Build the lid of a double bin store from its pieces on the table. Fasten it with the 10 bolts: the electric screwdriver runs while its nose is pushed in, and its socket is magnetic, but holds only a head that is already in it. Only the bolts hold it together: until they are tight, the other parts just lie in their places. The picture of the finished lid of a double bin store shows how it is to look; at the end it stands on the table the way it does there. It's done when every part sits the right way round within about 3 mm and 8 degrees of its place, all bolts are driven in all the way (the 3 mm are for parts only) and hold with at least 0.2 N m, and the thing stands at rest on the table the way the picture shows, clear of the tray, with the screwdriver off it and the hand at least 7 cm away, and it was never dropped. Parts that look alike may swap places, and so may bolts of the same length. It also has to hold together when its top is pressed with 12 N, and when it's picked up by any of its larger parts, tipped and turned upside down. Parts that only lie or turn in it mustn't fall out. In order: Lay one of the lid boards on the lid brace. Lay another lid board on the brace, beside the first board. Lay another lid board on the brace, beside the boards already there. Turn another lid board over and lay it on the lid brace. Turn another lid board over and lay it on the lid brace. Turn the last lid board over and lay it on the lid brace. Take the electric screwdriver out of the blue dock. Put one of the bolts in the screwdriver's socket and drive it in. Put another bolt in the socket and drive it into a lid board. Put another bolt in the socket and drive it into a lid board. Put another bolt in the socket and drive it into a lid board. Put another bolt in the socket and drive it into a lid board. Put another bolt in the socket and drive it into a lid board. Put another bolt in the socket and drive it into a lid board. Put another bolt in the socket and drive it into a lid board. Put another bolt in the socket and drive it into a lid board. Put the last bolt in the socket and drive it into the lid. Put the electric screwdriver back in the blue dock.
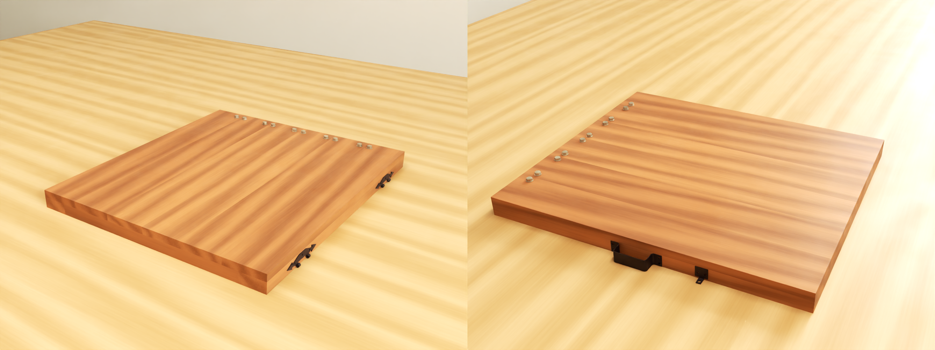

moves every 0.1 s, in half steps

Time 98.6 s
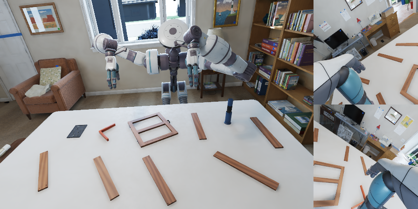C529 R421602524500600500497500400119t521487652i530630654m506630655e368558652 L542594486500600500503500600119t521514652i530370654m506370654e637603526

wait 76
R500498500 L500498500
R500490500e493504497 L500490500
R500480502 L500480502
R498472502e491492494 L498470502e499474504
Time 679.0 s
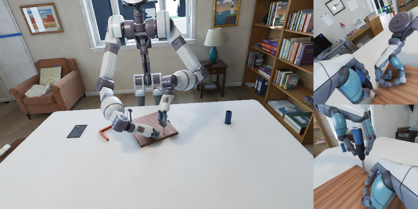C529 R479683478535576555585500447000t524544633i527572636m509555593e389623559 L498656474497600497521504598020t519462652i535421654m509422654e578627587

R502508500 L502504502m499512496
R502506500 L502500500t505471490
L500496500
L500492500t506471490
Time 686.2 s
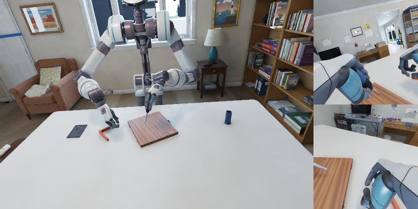C529 R416668492539589522509520402000t524543633i527572636m509555593e331616601 L474644501466587464506540592021t521463653i533420655m509424654e569643626

R419498521501532514500
R419500521501532514500
R417500522501534516500
R417500522501534516500
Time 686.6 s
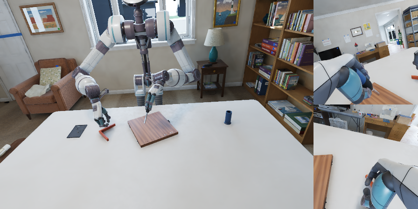C529 R398668496534593513482520404000t524543633i527572636m509555593e323612611 L474644501466587464506540592021t521463653i533420655m509424654e570643626

R419500521501534516500
R417504522503534516500
R419504521503532516500
R416506520503532516500
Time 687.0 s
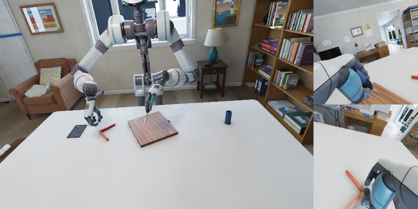C529 R380668500526596507456518412000t524543633i527572636m509555593e318609620 L474644501466587464506540592021t521463653i533420655m509424654e570643626

R418508519501534516500 Lt504470489
R418510519501534516500e488488519
R420514519503534516500
R418514517503534516500
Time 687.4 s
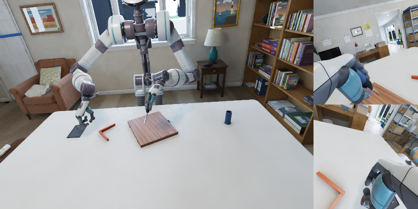C529 R361670504517599502433513427000t524543633i527572636m509555593e315606625 L474644501466587464506540592021t521463653i533420655m509424654e569643626

R418520519501534516500
R421524521501534516500
R426528520503532516500e505506505
R432532514503530516500
